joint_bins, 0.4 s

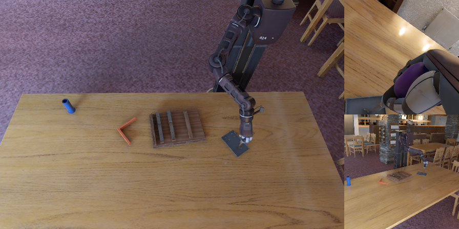R joints 66 37 -78 72 49 -49 53, 643 -175 155, 2 15 -99, 99 -10 1, 22, tips 13 21 105, 19 54 105, 6 57 104, -8 36 47, -18 35 43. Torso joints 728. Base. Camera 1117 -612 1180, -52 4 -85, 4 100 2

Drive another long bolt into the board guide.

124 119 131 143 93 94 187 23 128 128 128 128 128 128 128 128 128 128 128 128 128 128 128 128 128 128 128
